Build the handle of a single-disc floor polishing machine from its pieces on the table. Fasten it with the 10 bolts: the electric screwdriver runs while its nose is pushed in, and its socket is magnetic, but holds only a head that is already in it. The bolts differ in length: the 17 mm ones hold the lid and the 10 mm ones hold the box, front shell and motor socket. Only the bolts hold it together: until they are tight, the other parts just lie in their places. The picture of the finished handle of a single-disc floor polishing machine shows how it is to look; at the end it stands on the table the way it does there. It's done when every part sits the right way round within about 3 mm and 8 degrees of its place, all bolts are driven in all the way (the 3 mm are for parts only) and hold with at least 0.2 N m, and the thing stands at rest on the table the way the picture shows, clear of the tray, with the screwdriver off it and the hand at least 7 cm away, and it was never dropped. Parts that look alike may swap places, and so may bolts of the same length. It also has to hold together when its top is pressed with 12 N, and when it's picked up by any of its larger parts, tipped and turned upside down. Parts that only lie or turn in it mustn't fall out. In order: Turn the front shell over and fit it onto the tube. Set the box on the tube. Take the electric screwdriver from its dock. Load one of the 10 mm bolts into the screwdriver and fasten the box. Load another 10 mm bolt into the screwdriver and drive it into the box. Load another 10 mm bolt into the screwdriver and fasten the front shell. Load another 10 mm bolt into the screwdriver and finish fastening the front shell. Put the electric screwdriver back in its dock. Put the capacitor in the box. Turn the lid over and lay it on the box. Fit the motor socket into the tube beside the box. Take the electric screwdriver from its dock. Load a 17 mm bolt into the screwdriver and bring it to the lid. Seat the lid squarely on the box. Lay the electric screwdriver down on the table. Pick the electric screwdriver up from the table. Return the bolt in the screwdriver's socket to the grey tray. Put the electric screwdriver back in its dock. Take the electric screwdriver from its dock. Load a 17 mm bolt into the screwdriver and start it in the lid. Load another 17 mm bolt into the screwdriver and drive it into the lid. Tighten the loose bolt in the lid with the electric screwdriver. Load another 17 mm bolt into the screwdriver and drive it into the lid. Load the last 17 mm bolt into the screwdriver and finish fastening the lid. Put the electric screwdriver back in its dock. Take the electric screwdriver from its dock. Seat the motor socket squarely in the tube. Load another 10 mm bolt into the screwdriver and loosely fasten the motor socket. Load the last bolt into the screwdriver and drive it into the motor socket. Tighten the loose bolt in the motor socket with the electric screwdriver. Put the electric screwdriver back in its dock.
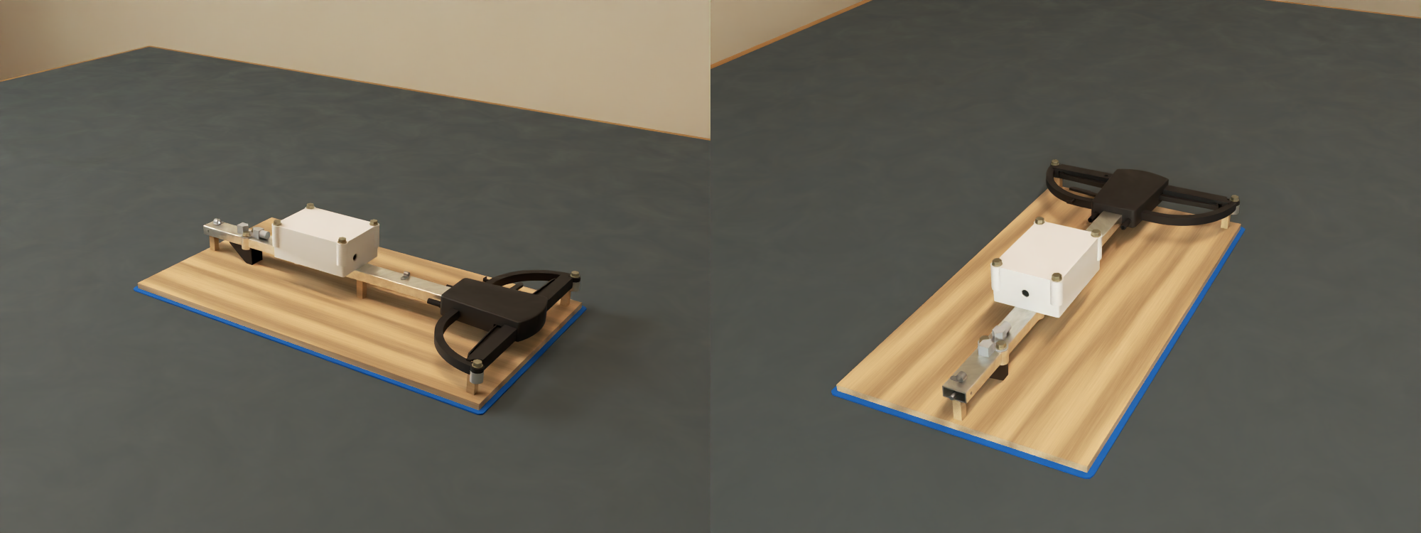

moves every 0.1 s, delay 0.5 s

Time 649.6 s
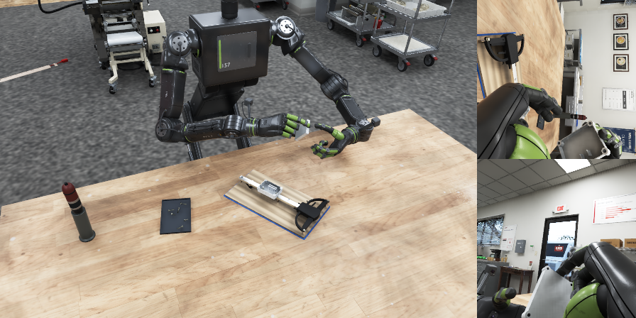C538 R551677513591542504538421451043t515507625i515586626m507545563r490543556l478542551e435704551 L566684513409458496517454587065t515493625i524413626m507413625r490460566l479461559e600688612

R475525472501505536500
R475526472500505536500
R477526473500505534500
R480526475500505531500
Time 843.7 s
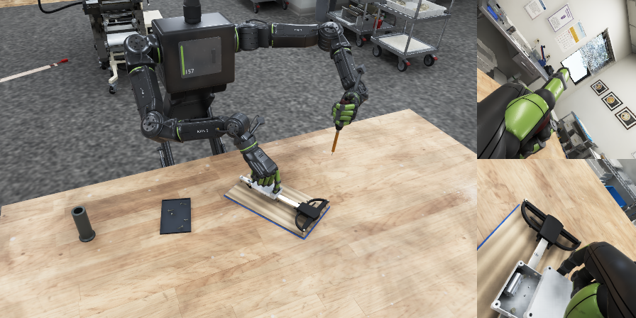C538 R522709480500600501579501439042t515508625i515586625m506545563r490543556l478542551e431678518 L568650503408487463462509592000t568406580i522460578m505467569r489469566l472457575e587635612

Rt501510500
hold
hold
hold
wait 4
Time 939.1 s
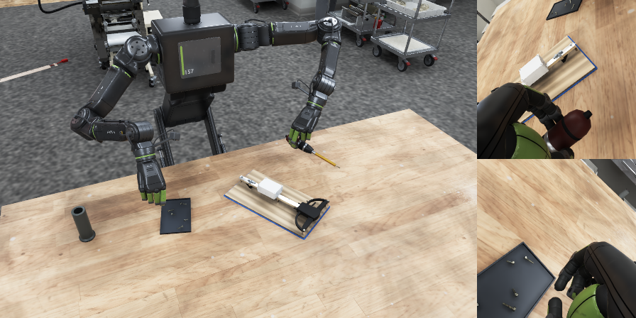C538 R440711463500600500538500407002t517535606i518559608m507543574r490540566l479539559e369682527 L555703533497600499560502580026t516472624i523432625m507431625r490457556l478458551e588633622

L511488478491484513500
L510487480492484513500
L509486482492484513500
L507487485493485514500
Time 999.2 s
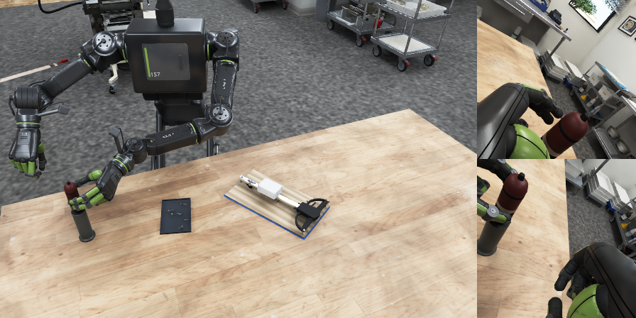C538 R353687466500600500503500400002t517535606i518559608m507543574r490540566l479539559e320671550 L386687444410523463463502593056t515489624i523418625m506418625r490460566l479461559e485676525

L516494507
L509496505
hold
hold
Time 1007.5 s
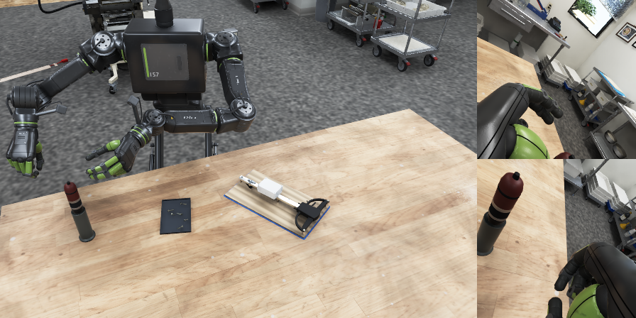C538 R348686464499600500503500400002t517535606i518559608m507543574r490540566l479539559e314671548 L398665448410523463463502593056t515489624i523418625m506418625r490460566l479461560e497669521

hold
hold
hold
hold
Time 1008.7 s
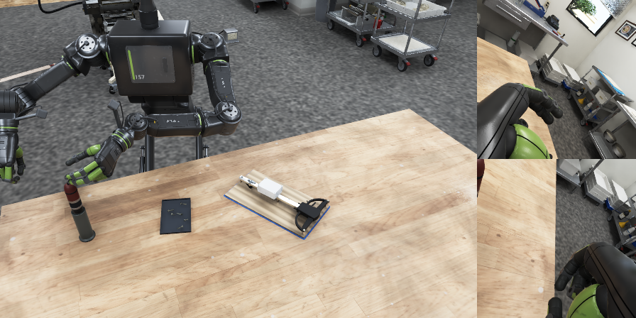C538 R340686460500600500503500400002t517535606i518559608m507543574r490540566l479539559e306671544 L389665445410523463463502593056t515489624i523418625m506418625r490460566l479461560e490669518

Lt524441464i507464476m499445472r488397522l475429531
Lt504462473i504481484m499470479r490409493l473419498
Lt500488490i502489488m499486485r495450476
Lt496496499r498484485l495482485
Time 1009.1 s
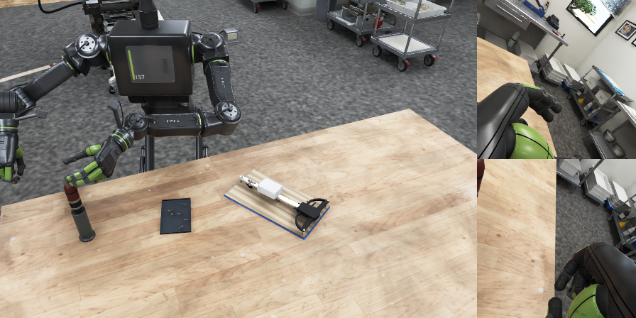C538 R340687460500600500503500400002t517535606i518559608m507543574r490540566l479539559e306671544 L389665445410523463463502593060t556462619i528386619m506389627r489458592l479461573e490669518

Lt498498499r499493492l499496495
Lm500499499
hold
Ll500499499
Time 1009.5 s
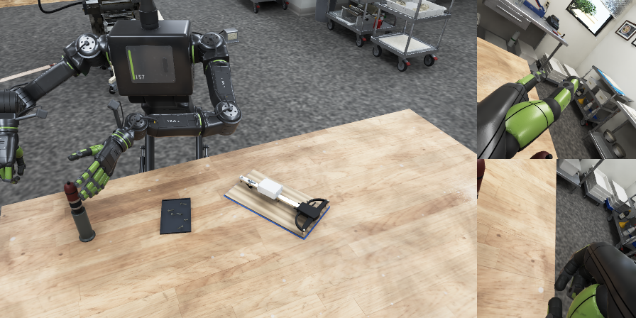C538 R340686460500600500503500400002t517535606i518559608m507543574r490540566l479539559e306671544 L389665445410523463463502593048t570415587i534357597m505346602r478359601l452381587e490669518

hold
hold
L502501500500501501500i499509510m500510511r501508508l502507509
L503507499499503504500i499511512m500512513r501510511l502509510
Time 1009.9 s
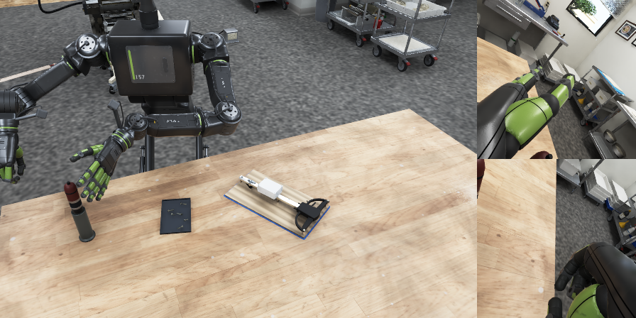C538 R340686460500600500503500400002t517535606i518559608m507543574r490540566l479539559e306671544 L389665445410523463463502593049t568413586i534354593m505343597r477353595l451377582e490669518

L505516496497506508500i499510510m500512512l502508508
L507526492495510513500r501506504l502507506
L508533490495513516500i499505504m500505504r500503502
L505534492495514515500i500501501m500501501r499493493l500501501
L501528496496511513500t498498500i499504503m500504503r499494494l500503502
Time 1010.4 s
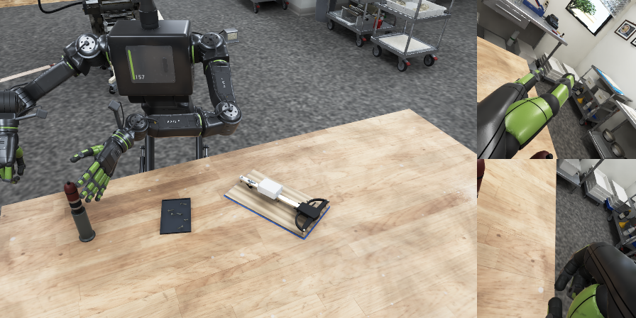C538 R340686460500600500503500400002t517535606i518559608m507543574r490540566l479539559e306671544 L389666444409521465465502594041t568413586i533361602m505351607r478362605l452382589e490671519

L495517501497507509500t496496499i499506504m500507505r500497497l501504503
L491507504498503505500t494496498
L492500505t497498499i499506504m500506504r500498498l501504503
L495498504t504503501i501496498m500496497r500497497l499497498
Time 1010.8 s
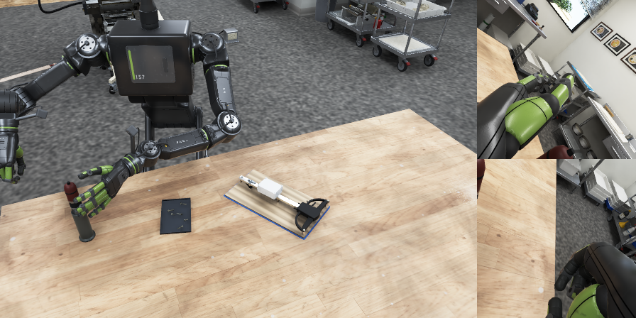C538 R340686460500600500503500400002t517535606i518559608m507543574r490540566l479539559e306671544 L391680440401498483483503599035t568412586i532367607m505358613r479367610l454388595e487686526

Li501495497
hold
hold
hold
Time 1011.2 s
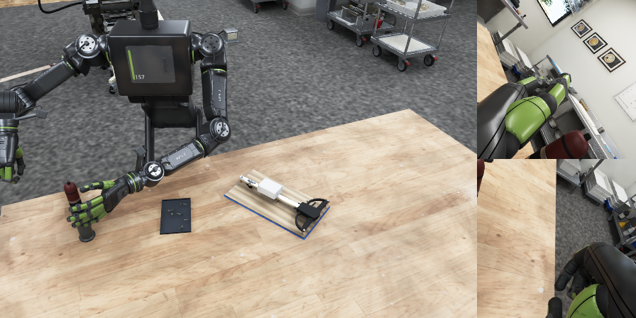C538 R340687460500600500503500400002t517535606i518559608m507543574r490540566l479539559e306671544 L388683442401491488487505599023t563409585i531375612m505366619r479369611l455393598e479692530

hold
hold
hold
L501499501
hold
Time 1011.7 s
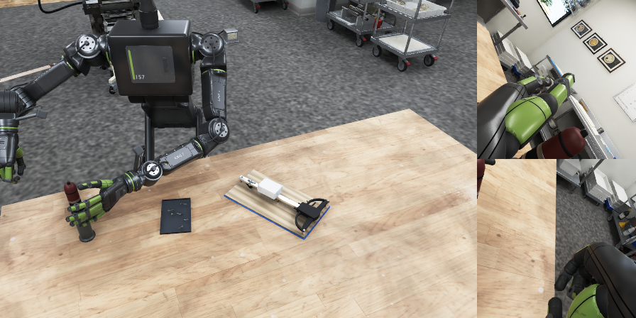C538 R340686460500600500503500400002t517535606i518559608m507543574r490540566l479539559e306671544 L387683442401491488487504599032t568412587i532369609m505360615r479369612l454389595e479692530

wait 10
L497498502
L493498504
L487497507
L484497508
L483497508
L484498507
L487498507
L490498507
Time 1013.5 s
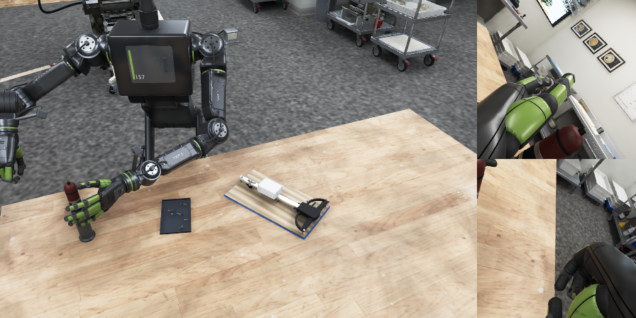C538 R340686460500600500503500400002t517535606i518559608m507543574r490540566l479539559e306671544 L385683443401491488487504599032t568412587i532369609m505360615r479369612l454389595e477692531

L493498505
L495498504
hold
hold
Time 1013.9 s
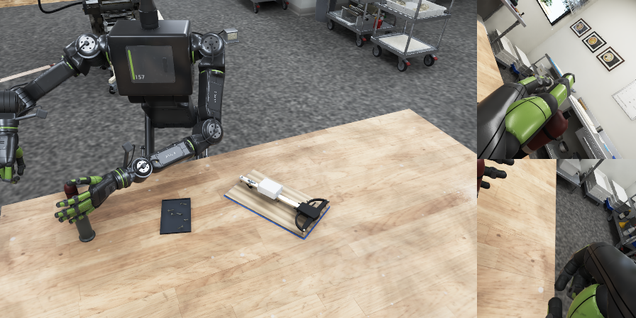C538 R340687460500600500503500400002t517535606i518559608m507543574r490540566l479539559e306671544 L377682445401491488487504599032t568412587i532369609m505360615r479369612l454389595e471694532

L501499501
hold
Lr500499499
Lt500500499i498507503m500502501
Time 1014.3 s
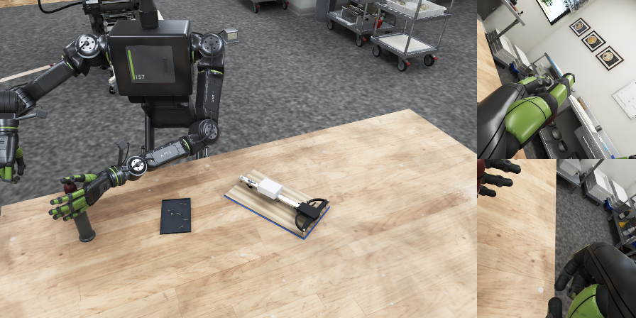C538 R340686460500600500503500400002t517535606i518559608m507543574r490540566l479539559e306671544 L374682447401491488487504599032t568412587i532369609m505360615r479369612l454389595e470694532

Lt499497497i495523507m500516506r501506502l501503501
Lt497495496i492539501m500537506r504524505l506514505
Lt496494496i493539492m500546497r506541498l511529503
Lm500534491r505538492l512535495
Lr503524488l508526491
Lt499499499i500503498m500506496
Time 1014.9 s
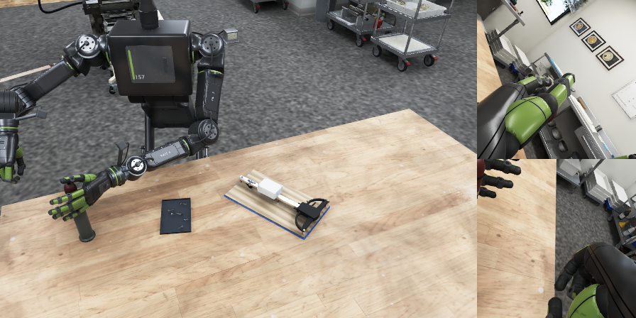C538 R340686460500600500503500400002t517535606i518559608m507543574r490540566l479539559e306671544 L374682447401491488487504599028t568412586i531374611m505362616r480371613l454389595e469694532

Ll501505496
L502498502501500500500t500499499
Ll500503498
Li500513493m500515492r501514492l500502499
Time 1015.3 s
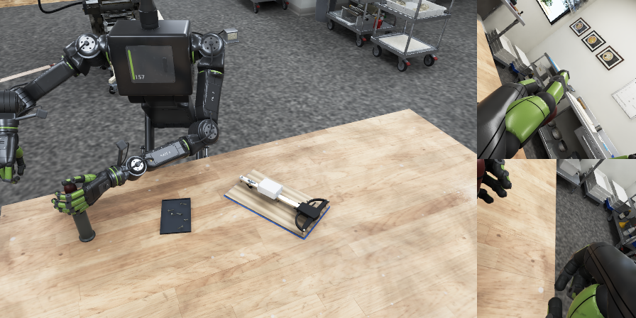C538 R340687460500600500503500400002t517535606i518559608m507543574r490540566l479539559e306671544 L374682447401491488487504599000t564406582i523418606m505412614r486416611l467425596e469694532

L502499502t500500499
Li499512492m500513491r500513492
Li499510491m500511490r500511490l500501500
Li500509491m500510490r500509490
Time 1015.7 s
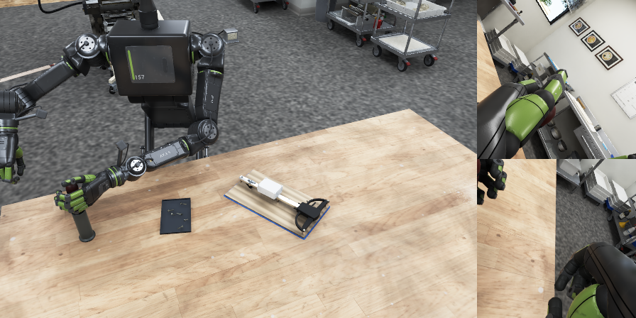C538 R340687460500600500503500400002t517535606i518559608m507543574r490540566l479539559e306671544 L374682447401491488488504599000t564405581i523420605m505416612r487421606l468430591e470694532

Li500499502m500509489r500508489
Li500496504m500507489r500498503
Lm500506488
Li500502498m500501499r501501499l501505496
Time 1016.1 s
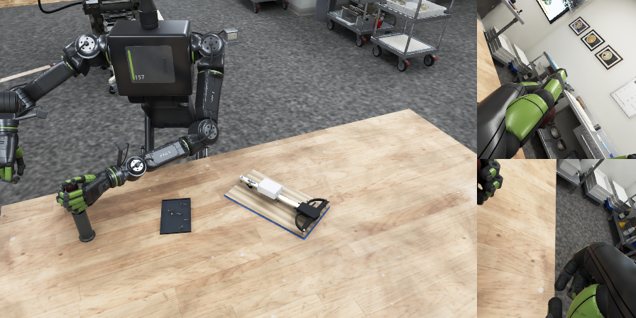C538 R340687460500600500503500400002t517535606i518559608m507543574r490540566l479539559e306671544 L374682447401491489488504599000t564404580i522435595m505434600r487439594l468430591e470694532

Li500503498m500501498r501502498
Li500503497m500501498r501502497l501505496
Li500503497r501502497l501504498
Li500504496m500502496l500504498
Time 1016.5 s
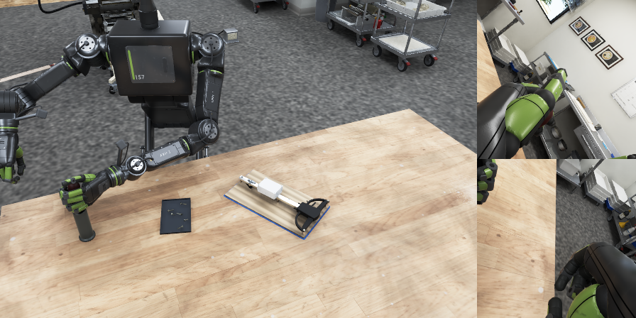C538 R340687460500600500503500400002t517535606i518559608m507543574r490540566l479539559e306671544 L374682447401491488488504599000t564404579i522435596m505443589r487443591l468431591e470693532

L502498502i500503496r500503497l500504498
L502496503i500502497m500502497r499502497
L502492503i500502497m500502497
L502487502i500502497m500502497r500502497
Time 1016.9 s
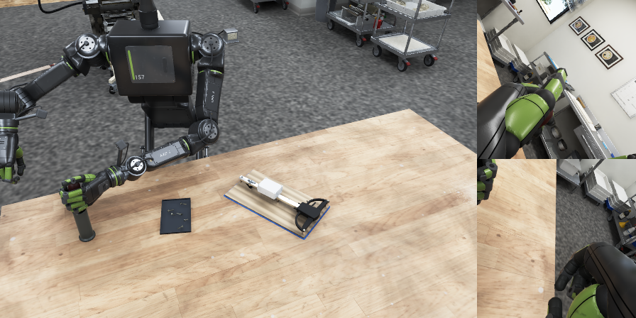C538 R340687460500600500503500400002t517535606i518559608m507543574r490540566l479539559e306671544 L374682447401491489488504599000t564404579i522438593m505444589r488444590l469435588e470693532

L502480502i500502497m500502497
L502475502i500502497m500502497
L502469502i500502497m500502497r500502497
L501466501500500499500i500502497m500502497l501501499
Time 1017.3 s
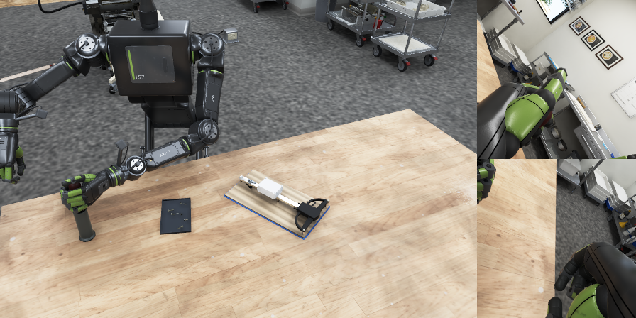C538 R340687460500600500503500400002t517535606i518559608m507543574r490540566l479539559e306671544 L374681447401491488488504599000t564404579i522441589m505446587r488446587l469437587e470693532

L500464501i500502497m500502497e511474481
L501465501i500502497m500501497r500501497
L501465501i500502497m500501497r500501497l500501499
L501466501500500499500m500501497r500501497
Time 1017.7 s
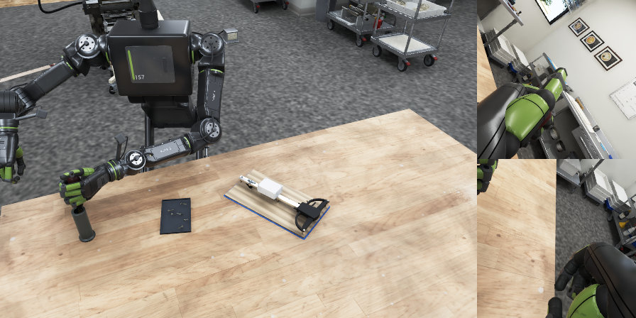C538 R340686460500600500503500400002t517535606i518559608m507543574r490540566l479539559e306671544 L375672447401490488488504599000t565404579i522444587m505449585r488448585l469438586e474689528

L502467501i500502497m500501497r500501497l500501499
L502471501m500501497r500501497l500501499
L502478501i500502497m500501497r500501497
L502486501m500501497r500501497l500501499
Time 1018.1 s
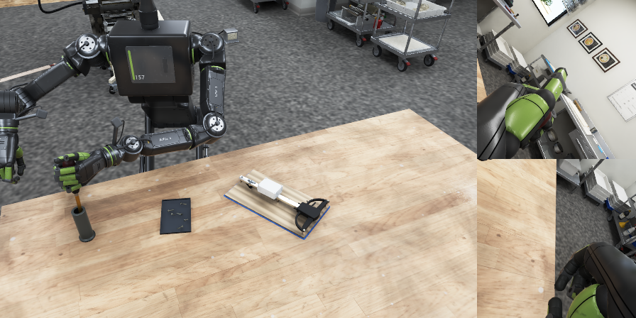C538 R340687460500600500503500400002t517535606i518559608m507543574r490540566l479539559e306671544 L374658447401491488488504599000t565404579i522446586m505452583r488451583l470439585e478679521

L501492501i500502497m500501497r500501497
Lm500501497r500501497l500501499
Lm500501497l500501499
Li500502497m500501497r500501497
